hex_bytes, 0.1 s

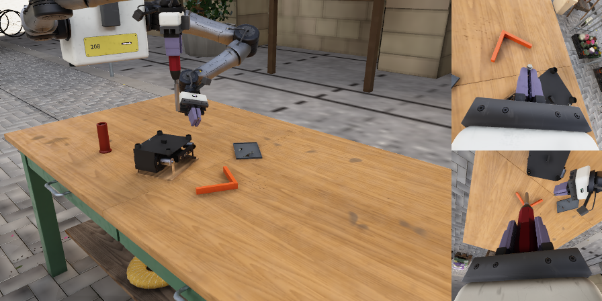R -149 181 1162, 0 100 1, 6 -1 100, 30. L -108 435 1291, 18 54 -82, -90 -25 -36, 3. Base. Camera 1363, -1 39 92, 100 2 0

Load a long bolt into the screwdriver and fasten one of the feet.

802806809800800800FEE85D8DF8A87DD8F58D9FFF800800800
